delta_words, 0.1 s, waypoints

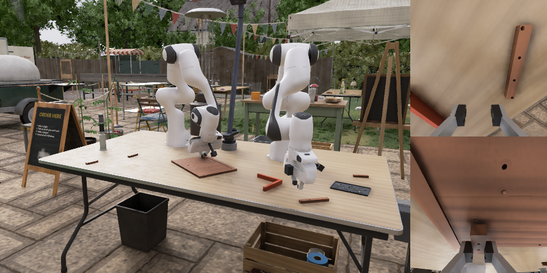R -10 477 1697, -18 94 29, -85 0 -52, 15. L 373 456 1188, 0 100 0, 19 0 -98, 34. Camera 511, 0 21 98, 100 0 0

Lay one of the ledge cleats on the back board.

R right 1 down 7 tipaway 0 close 15 L left 1 tipaway 0
